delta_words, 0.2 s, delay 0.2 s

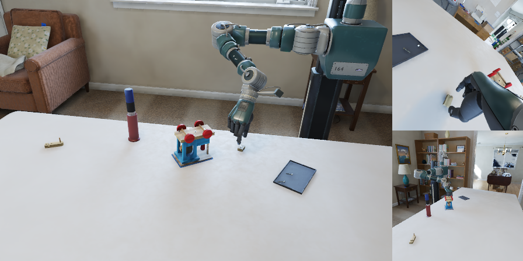R 180 610 977, 0 100 0, -50 0 -87, 24, tips 15 19 125, 15 74 125, 6 43 74, -10 40 66, -21 39 60. Base. Camera 662, 1 51 86, 100 -1 0

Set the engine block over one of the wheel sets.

R right 1 down 28 near 1 tipaway 0t500500500i499500500m500499500r500500500l500500500 B500500500
